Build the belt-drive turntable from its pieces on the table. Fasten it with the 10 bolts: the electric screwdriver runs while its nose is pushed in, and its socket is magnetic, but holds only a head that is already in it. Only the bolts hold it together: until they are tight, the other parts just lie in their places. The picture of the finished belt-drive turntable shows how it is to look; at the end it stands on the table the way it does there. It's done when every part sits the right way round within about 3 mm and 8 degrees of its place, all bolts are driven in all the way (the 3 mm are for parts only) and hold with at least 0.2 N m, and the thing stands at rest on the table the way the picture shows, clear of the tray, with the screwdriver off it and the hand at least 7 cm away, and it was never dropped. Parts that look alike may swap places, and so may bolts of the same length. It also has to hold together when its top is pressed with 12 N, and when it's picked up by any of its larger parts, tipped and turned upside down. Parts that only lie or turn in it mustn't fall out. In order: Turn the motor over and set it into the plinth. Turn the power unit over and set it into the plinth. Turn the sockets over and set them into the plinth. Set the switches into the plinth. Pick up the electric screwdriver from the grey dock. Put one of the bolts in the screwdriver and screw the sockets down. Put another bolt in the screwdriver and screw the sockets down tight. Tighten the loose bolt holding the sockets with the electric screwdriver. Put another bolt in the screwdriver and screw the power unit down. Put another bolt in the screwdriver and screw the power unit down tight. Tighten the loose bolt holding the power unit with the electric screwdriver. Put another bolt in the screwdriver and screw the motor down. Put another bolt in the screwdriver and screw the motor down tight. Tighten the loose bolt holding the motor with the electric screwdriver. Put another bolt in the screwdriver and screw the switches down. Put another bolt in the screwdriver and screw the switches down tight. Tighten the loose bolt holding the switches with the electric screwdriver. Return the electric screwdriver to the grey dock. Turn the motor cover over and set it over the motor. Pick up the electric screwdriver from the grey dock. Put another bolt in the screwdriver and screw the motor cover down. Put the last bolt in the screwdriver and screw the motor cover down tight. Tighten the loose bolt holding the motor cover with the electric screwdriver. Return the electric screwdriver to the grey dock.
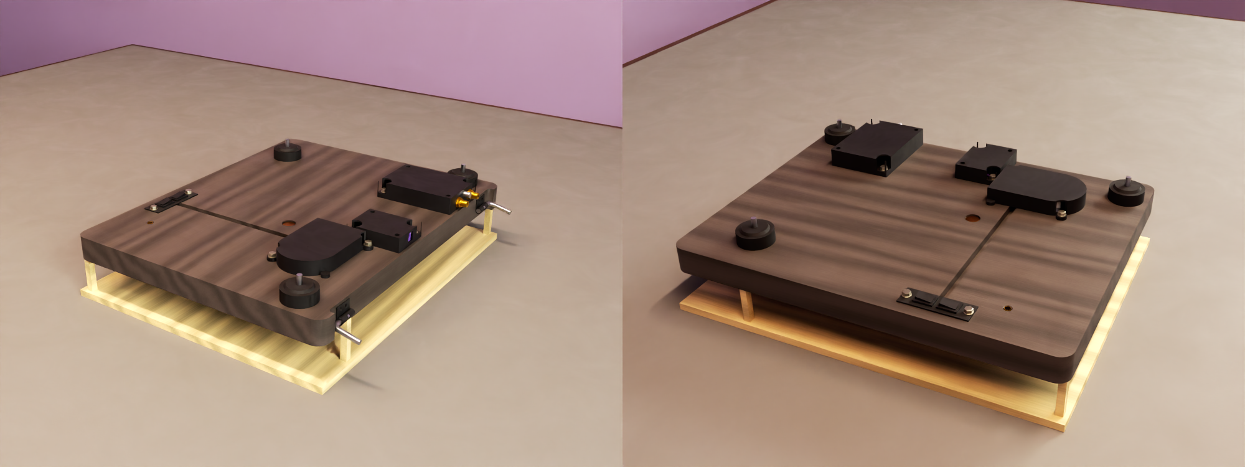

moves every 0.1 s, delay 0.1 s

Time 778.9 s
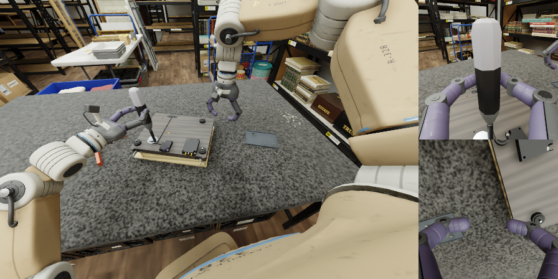C546 R511586359496600500414496552044t500469630i500530631e554505327 L441570351543504590590495457025t500521645i500480646e418596242 E471546

hold
hold
L500503498
hold
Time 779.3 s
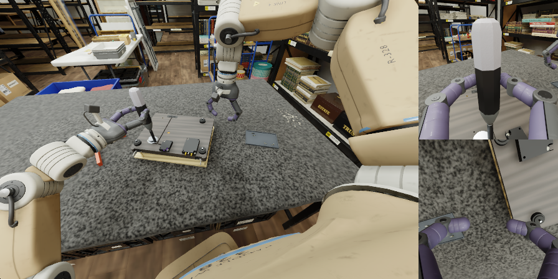C546 R511586359496600500414496552044t500469630i500530631e554505327 L441570351543504590590495457025t500521645i500480646e418596242 E471546

hold
hold
hold
hold
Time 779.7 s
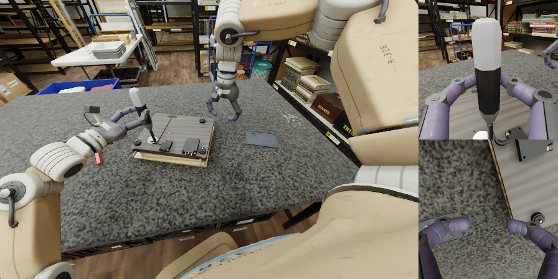C546 R511586359496600500414496552044t500469630i500530631e554505327 L441570350543504590590495457025t500521645i500480646e418596242 E471546

hold
L500503499
Lt500470485
hold
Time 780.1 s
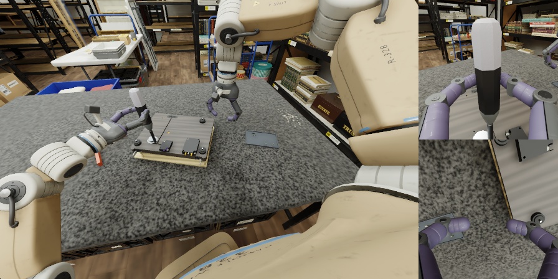C546 R511586359496600500414496552044t500469630i500530631e554505327 L441571351543504590590495457025t500521645i500480646e418596242 E471546

Li500542476
L501502498500501501500t500466483i500538480
Li500539478
L500503498i500542476
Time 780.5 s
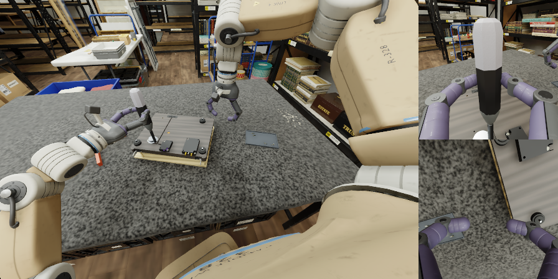C546 R511586359496600500414496552044t500469630i500530631e554505327 L441571350543504590590495457025t500522645i500481645e418596242 E471546

Lt500469485
hold
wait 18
L500499499
L500495499
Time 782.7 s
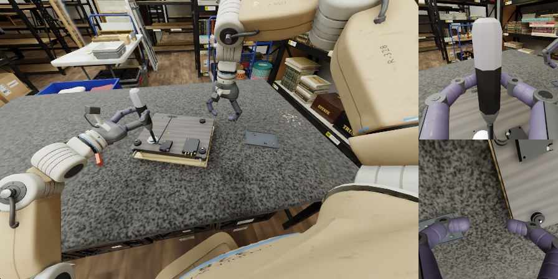C546 R511586359496600500414496552044t500469630i500530631e554505327 L441571350543504590590496457025t500522645i500480646e418596242 E471546

L500490499
L500485499
L494481499
L487485498i500543475
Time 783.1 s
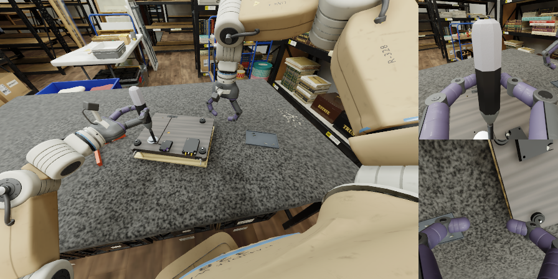C546 R512586359496600500414496552044t500469630i500530631e554505326 L441568350543505590590496457025t500521645i500480646e417595243 E471546

L482494499501500500500
L482500500
L487503499
L495504499
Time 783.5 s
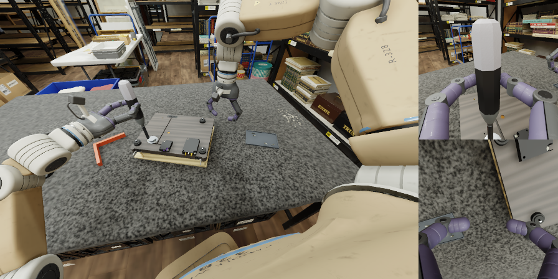C546 R512586359496600500414496552044t500469630i500530631e555505326 L434565351543504590590496457025t500521645i500480646e413592244 E471546

hold
hold
hold
hold
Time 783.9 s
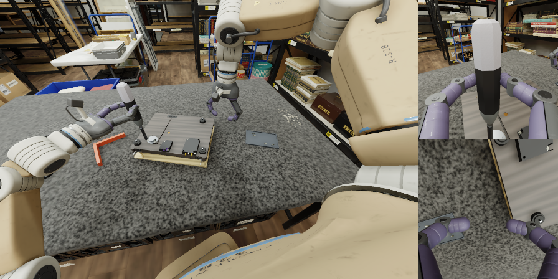C546 R512586359496600500414496552044t500469630i500530631e555505326 L433567351543504590590496457025t500521645i500480646e412592243 E471546

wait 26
L500498498
hold
L500498499
hold
L500499499
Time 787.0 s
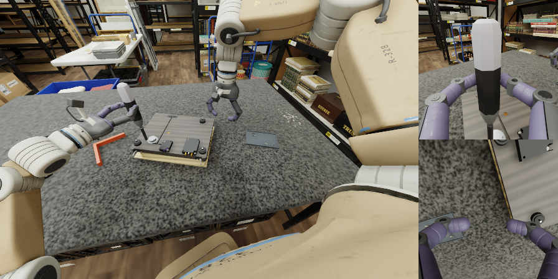C546 R512586359496600500414496552044t500469630i500530631e555505326 L433567351543504590590496457025t500521645i500480646e412592243 E471546

hold
L500500498
hold
L500499498
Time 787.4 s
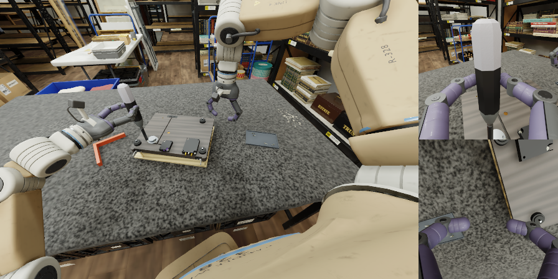C546 R512586359496600500414496552044t500469630i500530631e555505326 L433568351543504590590496457025t500521645i500480646e412593243 E471546

L500500499
hold
L500499499
L500499498
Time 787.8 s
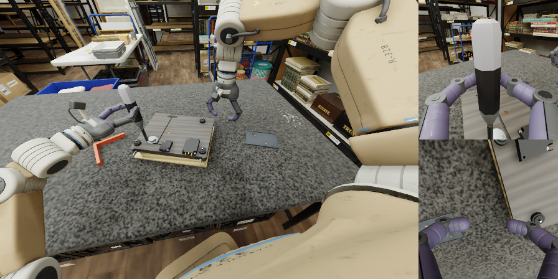C546 R512586359496600500414496552044t500469630i500530631e555505326 L433568351543504590590496457025t500521645i500480646e412593243 E471546

L500500498
L500500498
L500498498
hold
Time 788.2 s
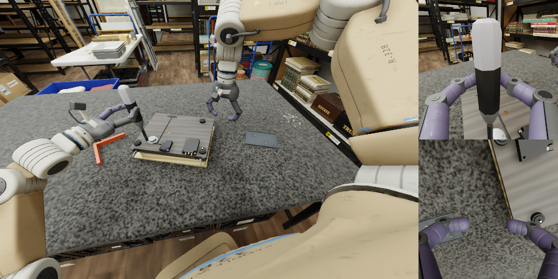C546 R512586359496600500414496552044t500469630i500530631e554505326 L433569351543504590590496457025t500521645i500479646e412593243 E471546

L500498499
hold
hold
hold
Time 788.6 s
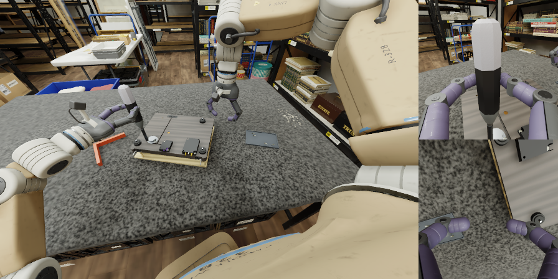C546 R512586359496600500414496552044t500469630i500530631e554505326 L433568351543504590590496457025t500521645i500480646e412593243 E471546

hold
hold
hold
hold
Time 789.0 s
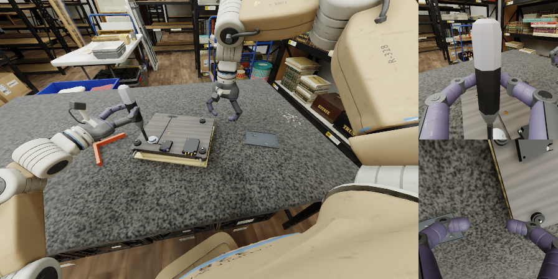C546 R512586359496600500414496552044t500469630i500530631e554505326 L433568351543504590590496457025t500521645i500480646e412593243 E471546

hold
hold
hold
hold
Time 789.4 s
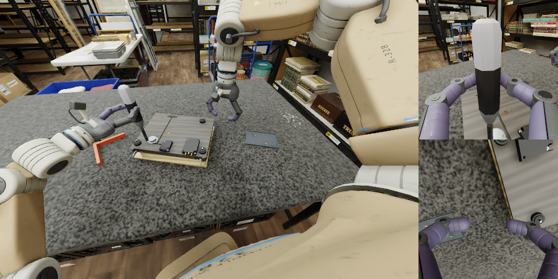C546 R512586359496600500414496552044t500469630i500530631e554505326 L433568351543504590590496457025t500521645i500480646e412593243 E471546

hold
L500497499
L500496499
hold
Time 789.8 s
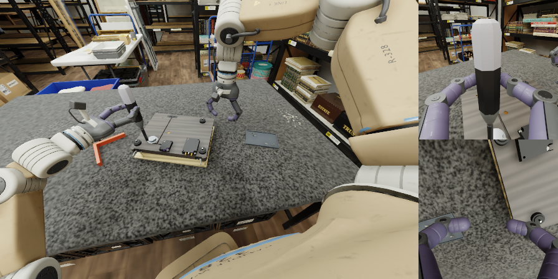C546 R512586359496600500414496552044t500469630i500530631e554505326 L433568351543504590590496457025t500521645i500480646e412593243 E471546

hold
L501497498
hold
hold
hold
